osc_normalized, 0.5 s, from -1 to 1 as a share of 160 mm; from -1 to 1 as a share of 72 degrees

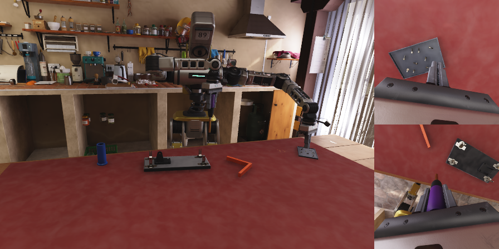R 342 48 1026, -1 0 -100, 68 -73 0, 30. L 365 582 820, 9 5 -99, 59 -81 1, 2. Base. Camera 1499 -140 1274, -96 6 -29, 5 100 3

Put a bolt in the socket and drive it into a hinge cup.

[0.186, 0.116, -0.054, 0.000, -0.003, -0.096, 1.00, 0.035, -0.651, 0.110, -0.217, 0.098, 0.099, 1.00, 0.000, 0.000, 0.000]
